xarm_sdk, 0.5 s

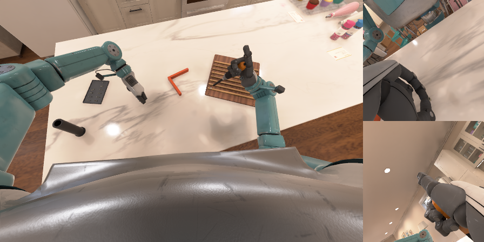R 432 -178 234, -35 91 24, 86 20 47, 0, tips 67 94 79, 22 40 69, 5 34 57. L 467 170 31, -5 -4 -100, 72 69 -6, 0, tips 19 -39 106, 20 -51 108, 7 -45 63. Base. Head -4 68. Camera 136 -4 550, 37 -3 -93, -7 -100 0
right.set_servo_cartesian([432.3, -177.7, 234.4, 62.8, -58.0, -135.5])
right.set_gripper_position(0)
right.move_thumb(66.7, 94.2, 79.1)
right.move_index(21.7, 40.1, 69.0)
right.move_middle(5.0, 34.3, 57.1)
left.set_servo_cartesian([467.0, 170.2, 31.2, -176.3, -0.1, 133.9])
left.set_gripper_position(0)
left.move_thumb(18.9, -38.8, 106.0)
left.move_index(20.4, -50.9, 107.8)
left.move_middle(6.7, -44.9, 63.0)
base.move(0.0, 0.0, 0.0)
head.move(-3.9, 68.0)

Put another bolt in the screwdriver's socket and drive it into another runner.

right.set_servo_cartesian([406.7, -149.4, 260.8, 73.7, -55.5, -142.4])
right.move_thumb(63.5, 95.9, 79.0)
right.move_index(22.2, 42.7, 63.2)
right.move_middle(5.0, 39.0, 55.0)
left.set_servo_cartesian([442.1, 173.0, 33.5, -176.5, -2.0, 138.5])
left.move_thumb(20.1, -43.9, 103.0)
left.move_index(20.6, -46.0, 104.7)
left.move_middle(6.7, -45.0, 62.8)
base.move(-0.1, 0.2, 0.0)
